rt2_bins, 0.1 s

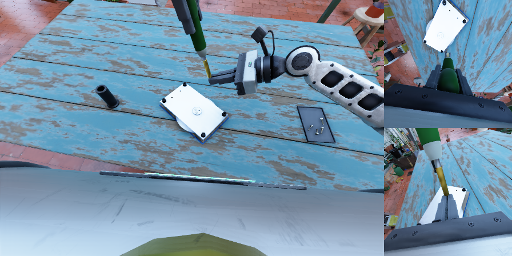R 424 -38 913, 16 87 -46, 98 -18 0, 3. L 434 26 1063, -6 -35 -93, 95 -29 5, 34. Base. Head 4 64. Camera 102 4 1232, 44 3 -90, 7 -100 0

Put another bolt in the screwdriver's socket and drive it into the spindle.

0 128 128 128 128 128 128 255 128 128 128 128 128 128 255 128 128 128 128 128
